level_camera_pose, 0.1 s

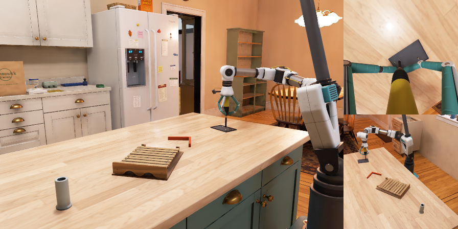R 341 363 1658, 0 100 4, 49 -3 87, 20, tips 0 -17 166, 13 7 166, -15 8 166. Base. Camera 446, 0 20 98, 100 1 0
R585591664500600504549497587020t500500500i500500500m500500500 B500500500

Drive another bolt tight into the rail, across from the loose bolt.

R584592664500600504550497586005t500522484i481490485m527481476
